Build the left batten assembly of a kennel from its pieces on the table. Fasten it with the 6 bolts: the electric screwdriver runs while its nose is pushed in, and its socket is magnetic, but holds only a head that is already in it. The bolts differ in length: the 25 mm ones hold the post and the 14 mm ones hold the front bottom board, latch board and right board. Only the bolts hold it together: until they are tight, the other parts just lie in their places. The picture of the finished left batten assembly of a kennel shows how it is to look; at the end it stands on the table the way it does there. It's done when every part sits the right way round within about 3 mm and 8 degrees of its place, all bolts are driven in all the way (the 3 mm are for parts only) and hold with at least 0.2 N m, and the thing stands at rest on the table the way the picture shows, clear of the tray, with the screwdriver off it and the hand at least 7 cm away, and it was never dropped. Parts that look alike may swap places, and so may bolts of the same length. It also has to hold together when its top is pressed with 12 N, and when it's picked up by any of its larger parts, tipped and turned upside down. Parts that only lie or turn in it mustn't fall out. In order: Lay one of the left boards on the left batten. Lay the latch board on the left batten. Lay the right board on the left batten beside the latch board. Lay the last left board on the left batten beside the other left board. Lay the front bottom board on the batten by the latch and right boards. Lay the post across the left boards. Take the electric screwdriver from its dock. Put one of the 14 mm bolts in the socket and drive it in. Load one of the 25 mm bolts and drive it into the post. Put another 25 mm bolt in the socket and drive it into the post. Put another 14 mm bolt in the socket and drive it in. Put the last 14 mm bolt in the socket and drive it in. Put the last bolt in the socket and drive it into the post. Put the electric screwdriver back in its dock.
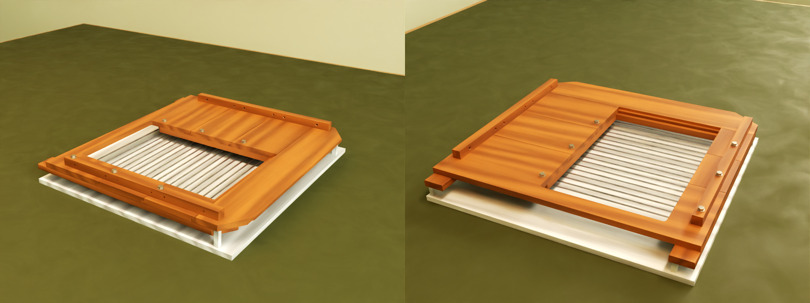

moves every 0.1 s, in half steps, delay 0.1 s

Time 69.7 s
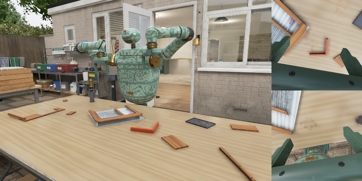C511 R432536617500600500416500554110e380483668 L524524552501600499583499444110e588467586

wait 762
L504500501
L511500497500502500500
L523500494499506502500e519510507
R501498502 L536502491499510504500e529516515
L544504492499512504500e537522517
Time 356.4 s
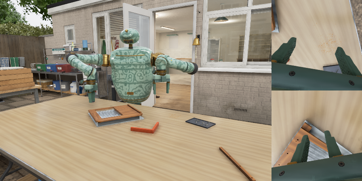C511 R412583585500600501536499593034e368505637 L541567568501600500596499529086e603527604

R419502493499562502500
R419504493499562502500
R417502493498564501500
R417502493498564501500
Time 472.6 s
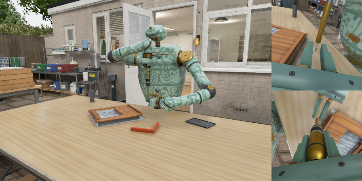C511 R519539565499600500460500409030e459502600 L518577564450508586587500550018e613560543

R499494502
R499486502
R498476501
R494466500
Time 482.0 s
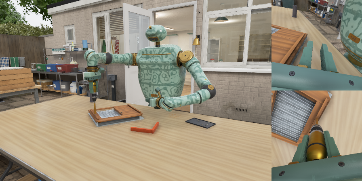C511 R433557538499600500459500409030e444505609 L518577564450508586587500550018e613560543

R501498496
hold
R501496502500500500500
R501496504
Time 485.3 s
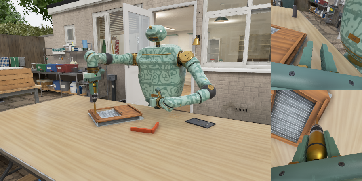C511 R433558538499600500460499409030e444506609 L518577565450508586587500550018e613560543

hold
hold
R499510502
hold
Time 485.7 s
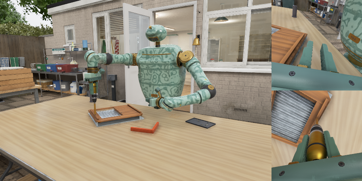C511 R434558538499600500460499409030e444506609 L518577565450508586587500550018e613560543

hold
hold
hold
hold
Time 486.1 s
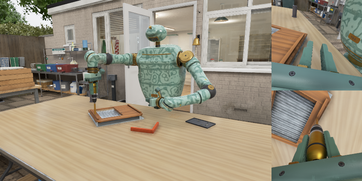C511 R433558538499600500460499409030e444507609 L518577565450508586587500550018e613560543

hold
R499510502
hold
hold
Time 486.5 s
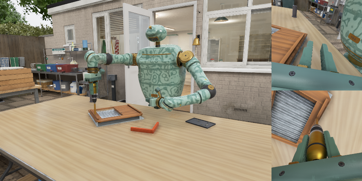C511 R434559538499600500460499409030e444507609 L518577565450508586587500550018e613560543

hold
hold
hold
hold
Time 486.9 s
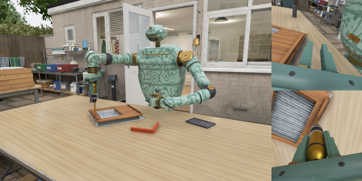C511 R433559538499600500460499409030e444507609 L518577565450508586587500550018e613560543

R500510500
hold
hold
R499508502
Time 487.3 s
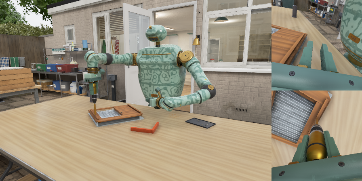C511 R434559538499600500460500409030e444507609 L518577565450508586587500550018e613560543

hold
R499510502
hold
hold
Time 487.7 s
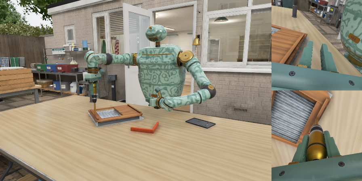C511 R434559538499600500460499409030e444507609 L518577565450508586587500550018e613560543

hold
hold
hold
hold
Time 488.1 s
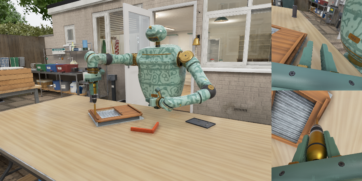C511 R434559538499600500460499409030e444507609 L518577565450508586587500550018e613560543

R499510502
hold
hold
hold
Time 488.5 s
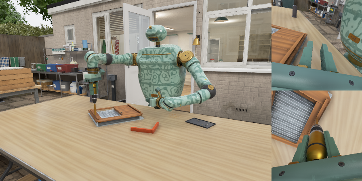C511 R434559538499600500460499409030e444507609 L518577565450508586587500550018e613560543

hold
R499510502
hold
hold
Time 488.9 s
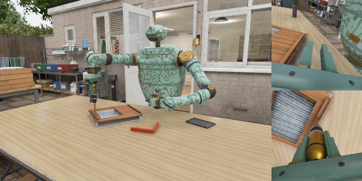C511 R434559538499600500460499409030e444507609 L518577565450508586587500550018e613560543

hold
hold
R500510500
hold
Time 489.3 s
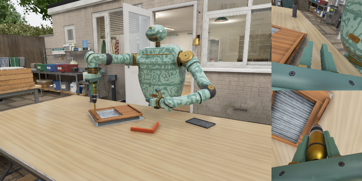C511 R433560538499600500460499409030e444507609 L518577565450508586587500550018e613560543

hold
R499510502
hold
hold
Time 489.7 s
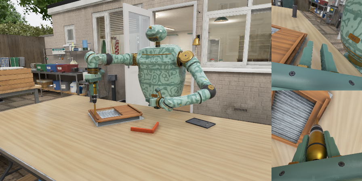C511 R433560538499600500460499409030e444507609 L518577565450508586587500550018e613560543

hold
hold
hold
hold
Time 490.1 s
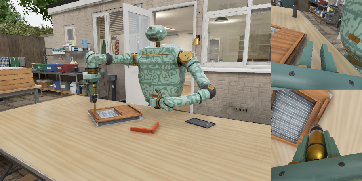C511 R433560538499600500460499409030e444507609 L518577565450508586587500550018e613560543

hold
hold
hold
hold
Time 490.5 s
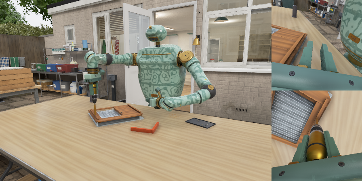C511 R433560538499600500460499409030e444507609 L518577565450508586587500550018e613560543

hold
hold
hold
hold
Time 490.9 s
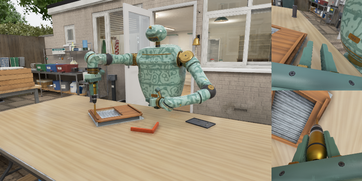C511 R433560538499600500460499409030e444507609 L518577565450508586587500550018e613560543

hold
hold
hold
hold
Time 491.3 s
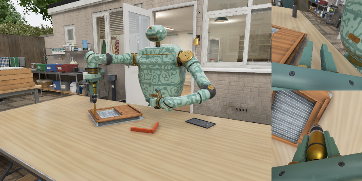C511 R433560538499600500460499409030e444507609 L518577565450508586587500550018e613560543

hold
hold
hold
hold
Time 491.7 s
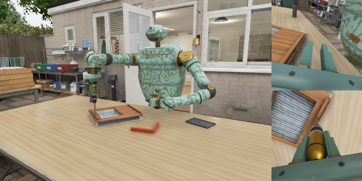C511 R433560538499600500460499409030e444507609 L518577565450508586587500550018e613560543

hold
hold
hold
hold
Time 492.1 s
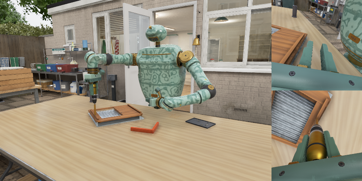C511 R433560538499600500460499409030e444507609 L518577565450508586587500550018e613560543

hold
hold
hold
hold
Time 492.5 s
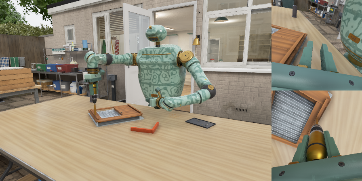C511 R433560538499600500460499409030e444507609 L518577565450508586587500550018e613560543

hold
hold
hold
hold
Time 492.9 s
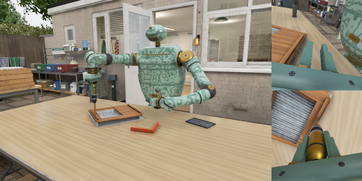C511 R433560538499600500460499409030e444507609 L518577565450508586587500550018e613560543

hold
hold
hold
hold
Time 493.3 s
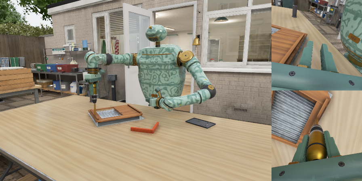C511 R433560538499600500460499409030e444507609 L518577565450508586587500550018e613560543

hold
hold
hold
hold
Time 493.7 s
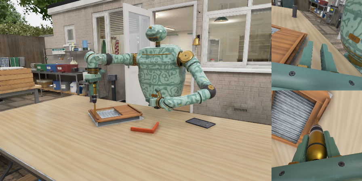C511 R433560538499600500460499409030e444507609 L518577565450508586587500550018e613560543

hold
hold
hold
hold
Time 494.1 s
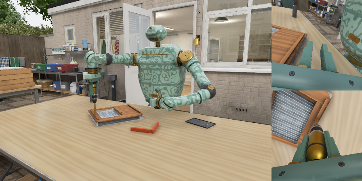C511 R433560538499600500460499409030e444507609 L518577565450508586587500550018e613560543

hold
hold
hold
hold
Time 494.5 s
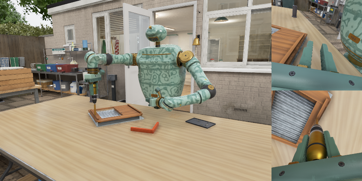C511 R433560538499600500460499409030e444507609 L518577565450508586587500550018e613560543

hold
hold
hold
hold
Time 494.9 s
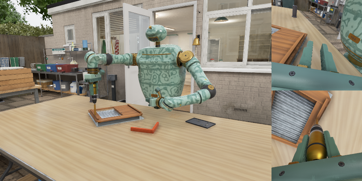C511 R433560538499600500460499409030e444507609 L518577565450508586587500550018e613560543

hold
hold
hold
hold
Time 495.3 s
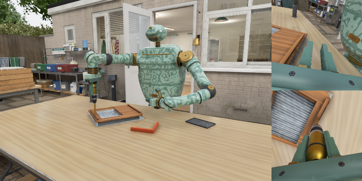C511 R433560538499600500460499409030e444507609 L518577565450508586587500550018e613560543

hold
hold
hold
hold
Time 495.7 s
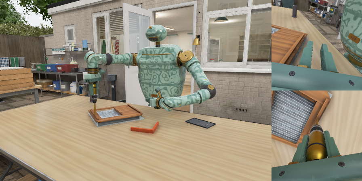C511 R433560538499600500460499409030e444507609 L518577565450508586587500550018e613560543

hold
hold
hold
hold
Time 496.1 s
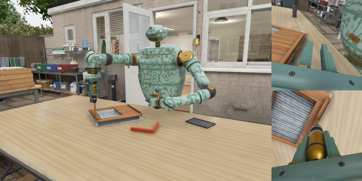C511 R433560538499600500460499409030e444507609 L518577565450508586587500550018e613560543

hold
hold
hold
hold
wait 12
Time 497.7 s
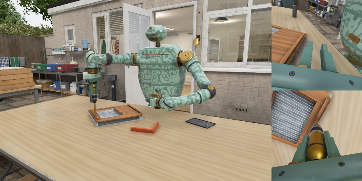C511 R433560538499600500460499409030e444507609 L518577565450508586587500550018e613560543

hold
hold
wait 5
L500500500499500502500
L505500497495500505500
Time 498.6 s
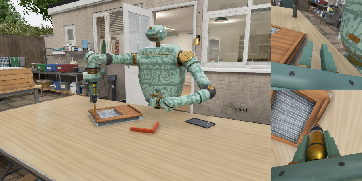C511 R433560538499600500460499409030e444507609 L518577565450508586587501550018e613560543

L510500493487502511500
L518502488476504520500
L525506486469506529500
L532508482460510537500
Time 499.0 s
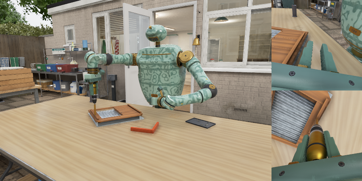C511 R433560538499600500460499409030e444507609 L521577563451515586586520546018e616559543

L538508477455512541500
L540506476452514543500
L540504476452516543503
L538506477453520541500
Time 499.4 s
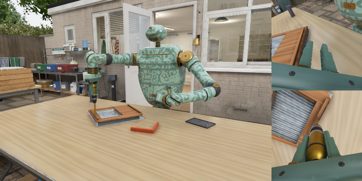C511 R433560538499600500460499409030e444507609 L530578558452529583578558524021e622557544

L538508476453522541496
L538506476454524539500
L538506476454526539500
L536506475455528539500e519496507
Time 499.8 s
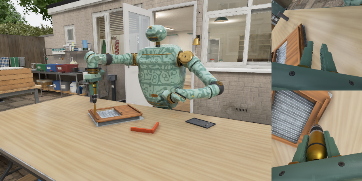C511 R433560538499600500460499409030e444507609 L538579553455544578558580488017e627554545

L539508474456530537500
L538506476457532535500
L538506476457534535503
L538506476457536534500e516498509
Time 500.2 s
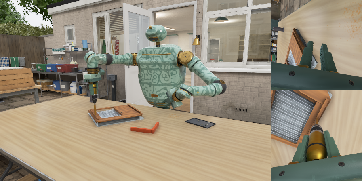C511 R433560538499600500460499409030e444507609 L546580548459557571529582451018e631553546

L538506476458538532497
L538506476458540532500
L539506474460540530500
L539506474461542528500
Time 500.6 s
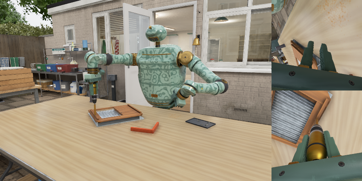C511 R433560538499600500460499409030e444507609 L555582543463568563493566425015e635552548

L539504472461544528500e511502512
L539504472461546526500
L539506474462548524503
L538506476463550521500
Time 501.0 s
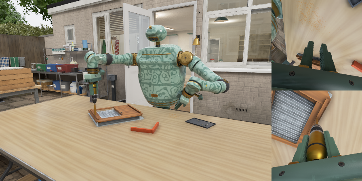C511 R433560538499600500460499409030e444507609 L564583537468578553456537418018e638553551

L538506476465550519496e507508512
L539504474465552519500
L539504474466554517500e514496508
R499510502 L541504474466556515500e522482504
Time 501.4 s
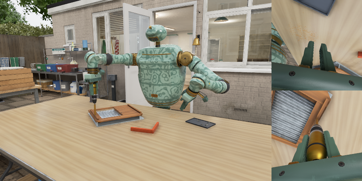C511 R434560538499600500460499409030e444507609 L573584532474587543424509435014e640553553

L541502474469556514500
L543502475470556512500e520486510
L543504475470558510503e520486510
L541504472473558509500e518486509
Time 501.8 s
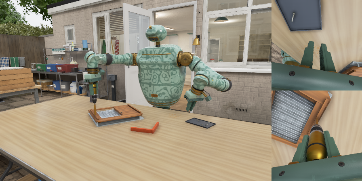C511 R433560538499600500460499409030e444507609 L583585526482594530403489477017e644550555

L539504472473558507496
L539504472474560505500e513498512
L539504474474562503500
L539502474475562501500e513498512
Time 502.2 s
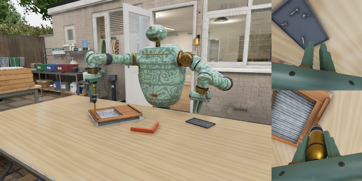C511 R434560538499600500460499409030e444507609 L591586520488597520403485517013e646550558

L539502474477560500500
L539502472478560496500e511498513
L537504473481558495503e508502515
L531514478483550495500e505510518
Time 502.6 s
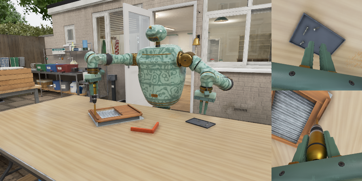C511 R433560538499600500460499409030e444507609 L599587514496600507419493558016e649550561

L525526484487540496496
L516532488491526495500
L508534494497516497500
L502530499
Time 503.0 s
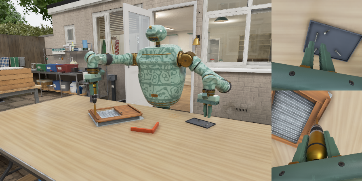C511 R433560538499600500460499409030e444507609 L603593512499600501434498575012e646557565

L500522500
L499512502
hold
L500500500498500499500
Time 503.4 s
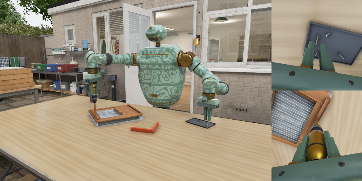C511 R433560538499600500460499409030e444507609 L603596512499600501434499575012e645560567

L498498499
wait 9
L500500500
hold
hold
hold
hold
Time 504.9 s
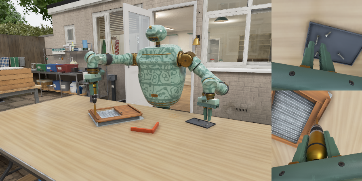C511 R433560538499600500460499409030e444507609 L603596512500600501434499575012e645560567

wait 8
L500510500
L500522500
L500532500
L500534500
L500528500
